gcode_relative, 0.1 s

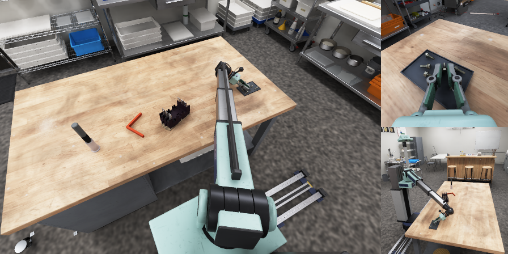R 704 -645 24, -73 -55 -40, -60 80 0, 13. Base. Camera 20 138 899, 52 -25 -82, -44 -90 0

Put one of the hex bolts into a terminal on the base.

G91 G1 X-1.1 Y-1.1 Z-0.1 A0.0 B0.0 C0.0 S12.8
